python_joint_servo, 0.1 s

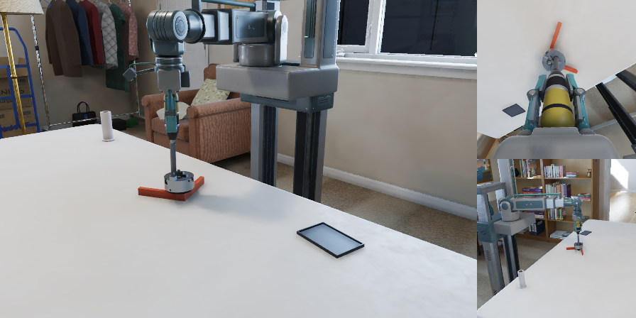R joints -21 90 48 48 0 -89 59, 570 194 190, 1 0 -100, -61 -79 0, 35. Torso joints 689. Base. Camera 1104 983 405, -66 -68 -31, -72 69 0
arm.servo_j([-0.362, 1.566, 0.048, 0.048, -0.006, -1.559, 1.022])
arm.gripper.move(0.035)
torso.move(0.689)
base.move(0.000, 0.000, 0.000)

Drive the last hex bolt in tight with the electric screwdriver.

arm.servo_j([-0.361, 1.546, 0.051, 0.051, -0.001, -1.554, 1.021])
arm.gripper.move(0.020)
torso.move(0.688)
